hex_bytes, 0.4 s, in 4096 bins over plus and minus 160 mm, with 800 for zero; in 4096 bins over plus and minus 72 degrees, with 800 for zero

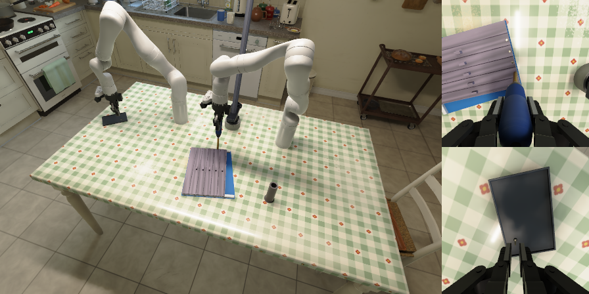R -608 875 1149, 0 100 0, -20 0 98, 11. L 19 744 900, 0 100 0, 29 0 96, 33. Camera 1705, 3 71 70, 100 -4 0

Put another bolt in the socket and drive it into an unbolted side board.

800800800800800800DF07FC801850800800800FED
